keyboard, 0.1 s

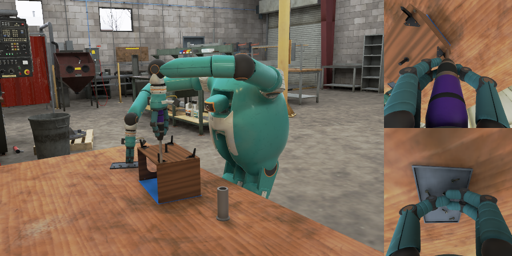R -348 543 1762, -10 99 -8, 21 -5 -98, 0, tips 0 -6 128, 12 5 130, -12 5 129. L -131 275 1275, -2 100 0, -32 0 -95, 21, tips 0 19 144, 12 -20 146, -12 -18 145. Base. Camera 1319, -1 20 98, 100 3 0

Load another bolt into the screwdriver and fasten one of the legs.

R> r1 L> x15
